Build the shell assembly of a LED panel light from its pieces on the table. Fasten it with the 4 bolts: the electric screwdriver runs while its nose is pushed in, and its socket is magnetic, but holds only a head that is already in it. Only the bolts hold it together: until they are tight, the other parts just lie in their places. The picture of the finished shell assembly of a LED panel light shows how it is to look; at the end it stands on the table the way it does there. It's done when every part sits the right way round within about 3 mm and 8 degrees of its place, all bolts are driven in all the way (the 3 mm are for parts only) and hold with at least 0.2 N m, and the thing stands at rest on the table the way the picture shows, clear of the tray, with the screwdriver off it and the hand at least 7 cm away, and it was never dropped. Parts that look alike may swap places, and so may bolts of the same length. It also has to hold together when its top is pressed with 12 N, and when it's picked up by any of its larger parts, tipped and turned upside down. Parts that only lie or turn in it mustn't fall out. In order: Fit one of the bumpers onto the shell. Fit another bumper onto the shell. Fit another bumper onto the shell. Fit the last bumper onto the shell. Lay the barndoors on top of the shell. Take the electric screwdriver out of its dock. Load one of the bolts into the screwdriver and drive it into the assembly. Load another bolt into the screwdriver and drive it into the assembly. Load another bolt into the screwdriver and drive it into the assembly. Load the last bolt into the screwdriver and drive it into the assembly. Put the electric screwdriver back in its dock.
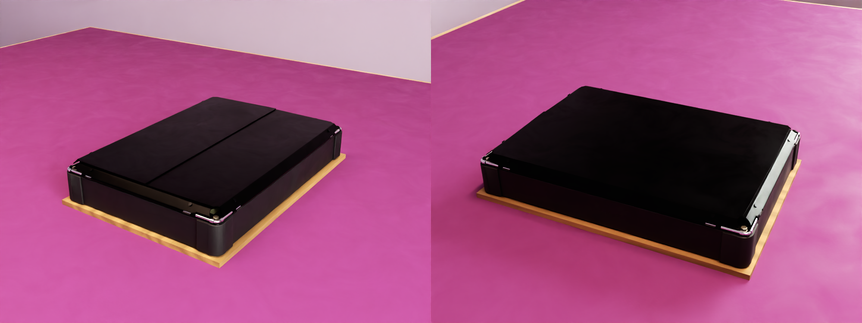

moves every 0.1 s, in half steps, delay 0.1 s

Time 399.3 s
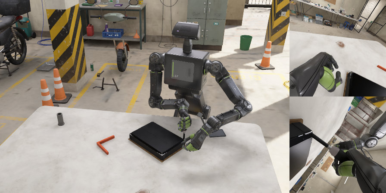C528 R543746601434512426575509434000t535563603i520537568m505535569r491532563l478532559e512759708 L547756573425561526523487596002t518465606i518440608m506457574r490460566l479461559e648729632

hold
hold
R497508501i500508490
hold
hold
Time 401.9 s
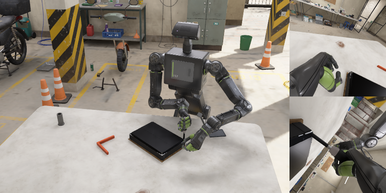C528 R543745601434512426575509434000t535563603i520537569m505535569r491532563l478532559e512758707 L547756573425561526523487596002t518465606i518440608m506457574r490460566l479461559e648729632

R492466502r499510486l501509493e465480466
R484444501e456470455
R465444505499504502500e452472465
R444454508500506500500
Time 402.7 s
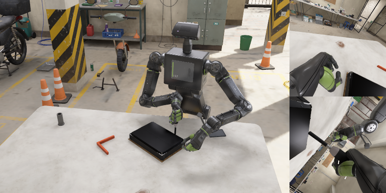C528 R526732602429510431570509429000t535563603i520537569m505535569r491532563l478532559e494752700 L547756573425561526523487596002t518465606i518440608m506457574r490460566l479461559e648729632

R399490509500512500500r498510485
R399488509500512500500i499508489e458494529
R402486508500512500500
R401486510500512500500l502509493
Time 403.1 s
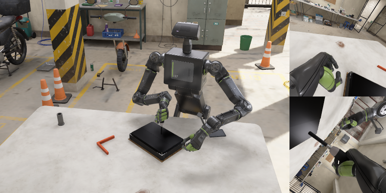C528 R504731604423510437564510424000t535563603i520537569m506535569r491532563l478532559e482750706 L546756573425561526523487596002t518465606i518440608m506457574r490460566l479461559e648729632

R399484509498512499500
R399486509498512499500
R400488512500512500500
R403490514500512500500r499510486
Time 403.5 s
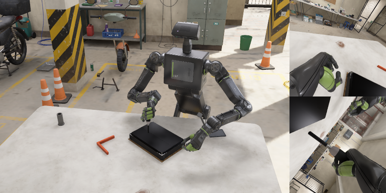C528 R482729606418510444557509418000t535563603i520537569m506535569r490532563l478532559e472747712 L547756573425561526523486596002t518465606i518440608m506457574r490460566l479461559e648729632

R402490513500512500500
R401490510500512500500
R399490509501512498500l501509493
R399490506501512498500
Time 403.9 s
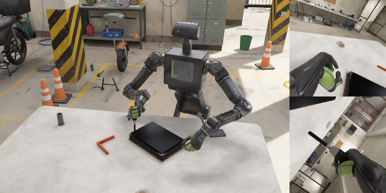C528 R461727608413509451549509413000t535563603i520537569m506535569r491532563l478532559e464742718 L546756573425561526523487596002t518465606i518440608m506457574r490460566l479461559e648729632

R403490507500510500500
R408490507500510500500i500507489
R427492508500508500500m499511490r500510485
R449494507500506500500
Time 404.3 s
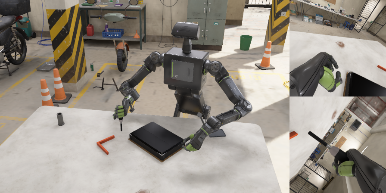C528 R439726609409509459542510410000t535563603i520537569m506535569r491532563l478532559e458737721 L546756573425561526523486596002t518465606i518440608m506457574r490460566l479461559e648729632

R472496505
hold
Rm500512490
R502496501
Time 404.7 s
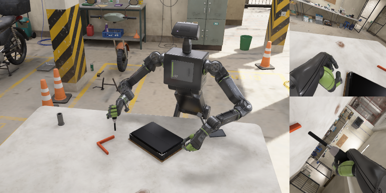C528 R432725610408509461540510409000t535563603i520537569m505535569r491532563l478532559e456735723 L546756573425561526523487596002t518465606i518440608m506457574r490460566l479461559e648729632

hold
hold
B500498499
Rr499510485 B502492496
B505482492
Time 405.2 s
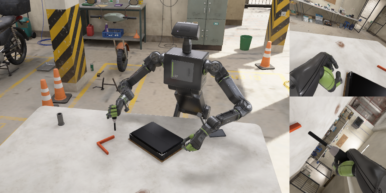C528 R431725610408509461539510409000t535563603i520537569m505535569r491532563l478532559e455735723 L546756573425561527523486596002t518465606i518440608m506457574r490460566l479461559e648729632

B507471487
B509461483
B511453479
B513447477
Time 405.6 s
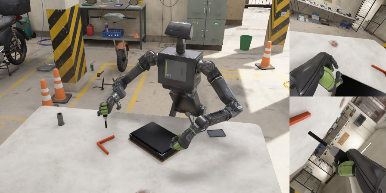C528 R413725619407509465535510407000t535563603i520537569m505535569r491532563l478532559e444735730 L526756577426561530527486595002t518465606i518440608m506457574r490460566l479461559e633729632

B514441474
B514438472
B515436471
B515435471
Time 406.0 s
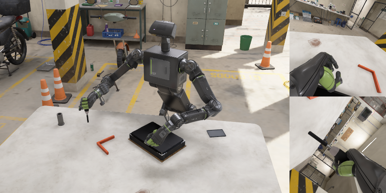C528 R380725639404509473528510404000t535563603i520537569m505535569r491532563l478532559e420735745 L489756588429561536535486593002t518465606i518440608m506457574r490460566l479461559e602729634

B515436472
B514439473
B513444475
Rr498510486 B511451478
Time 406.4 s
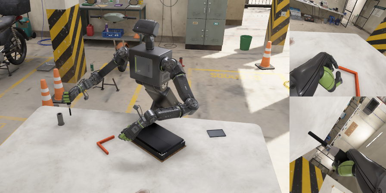C528 R346725662402509481520510403000t535563603i520537569m505535569r491532563l478532559e396735765 L450756603432561541542486590002t518465606i518440608m506457574r490460566l479461559e567729638

B510459481
B508467485
B506477490
B503487495
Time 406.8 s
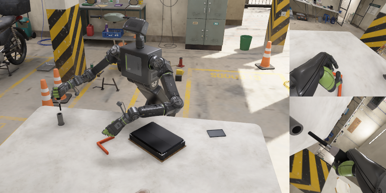C528 R326725678401509486515510402000t535563603i520537569m505535569r490532563l478532559e380735780 L428756613434561545547487587002t518465606i518440608m506457574r490460566l479461559e544729643

Rr499510485
Rl501509494
Rm500512491
hold
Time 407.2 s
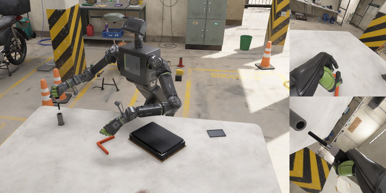C528 R325725680401509486514510402000t535563603i520537569m505535569r491532563l478532559e377735782 L426756614434561545547487587002t518465606i518440608m506457574r490460566l479461559e540729644

hold
Rr500510485
hold
hold
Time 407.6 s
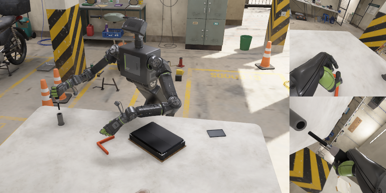C528 R324725680401509487514510402000t535563603i520537569m506535569r491532563l478532559e377735782 L425756614435561545547486587002t518465606i518440608m506457574r490460566l479461559e539729644

hold
hold
hold
R499502504499500497500l500508493
R497510505r499510485
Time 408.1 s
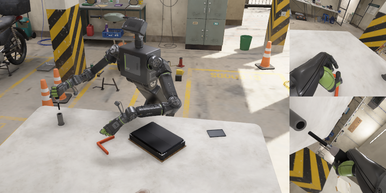C528 R325725680401509487514510402000t535563603i520537569m506535569r491532563l478532559e377735782 L426756614435561545547487587002t518465606i518440608m506457574r490460566l479461559e539729644

R495514507501500496500
R495512507m500512490
R498506506499502497500
Rl501509493
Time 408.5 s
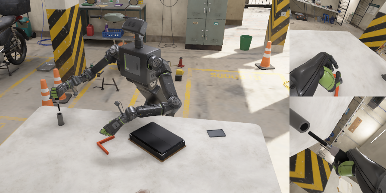C528 R324728681401511487515510402000t535563603i520537569m506535569r491532563l477532559e378735783 L426756614435561545547487587002t518465606i518440608m506457574r490460566l479461559e539729644

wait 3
Rl502509493
R502500501
R501504498
R501514496
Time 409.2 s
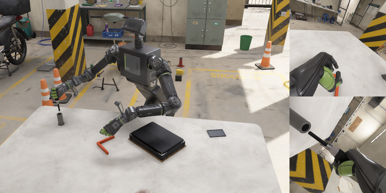C528 R323729681401511487514509401000t535563603i520537569m506535569r491532563l478532559e378736783 L426756614435561545547487587002t518465606i518440608m506457574r490460566l479461559e539729644

R502524494500498500500
R502536494
R502544494
R502550497
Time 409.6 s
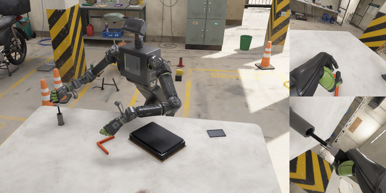C528 R323734679401511487514509402000t535563603i520537569m506535569r491532563l478532559e380738782 L426756614435561545547487587002t518465606i518440608m506457574r490460566l479461559e539729644

R503550499497500501500
R502548501
R502540501
R502528501
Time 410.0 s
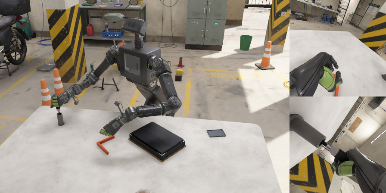C528 R324746678401510487514509401000t535563603i520537569m506535569r491532563l478532559e385743782 L426756614435561545547487587002t518465606i518440608m506457574r490460566l479461559e539729644

R502516501501500498500
R502504501
hold
hold
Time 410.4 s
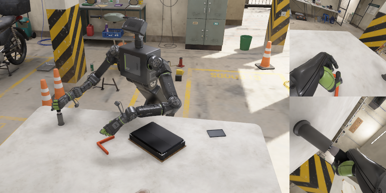C528 R324750678401510487514509401000t535563603i520537569m506535569r491532563l478532559e387745781 L426756614435561545547487587002t518465606i518440608m506457574r490460566l479461559e539729644

Rm499512490
hold
R501498503
R501502503r498510486
R501506503
R501508503
R501510503
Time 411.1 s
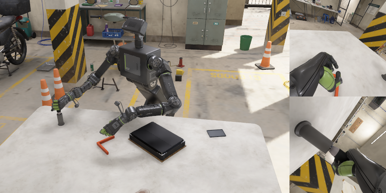C528 R324751678401510487514509401000t535563603i520537569m505535569r490532563l478532559e388746781 L426756614435561545547487587002t518465606i518440608m506457574r490460566l479461559e539729644

R503510502
R503508502r499510486
R502504501
Rm500512490
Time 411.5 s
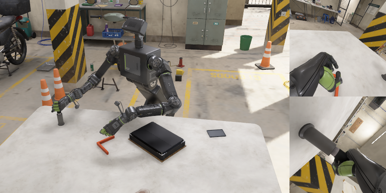C528 R324754679401510487514509401000t535563603i520537568m505535569r490532563l478532559e389747781 L426756614435561545547487587002t518465606i518440608m506457574r490460566l479461559e539729644

hold
Rr500510485
hold
Rt499500501i500501501m500505496r500505496l500503497
Rt499489510i500497519m500503507r499502501l500503498
Rt495466522i501518548m500516536r499504523l501499509
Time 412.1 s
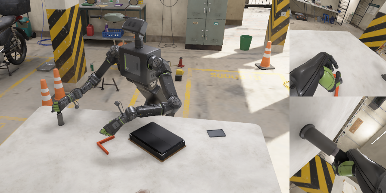C528 R324754679402511486515509402000t535563603i520537569m505535569r491532564l477532559e389746781 L426756614435561545547487587002t518465606i518440608m506457574r490460566l479461559e539729644

R499500502499502502500t484438519i503554554m499546552r497526549l499513537
Rt484445510i502565534m499566543r497559552l494547547
Rt488463499i500545507m499547518r498562530l492566530
R499498504t493482496i499518497l496553504
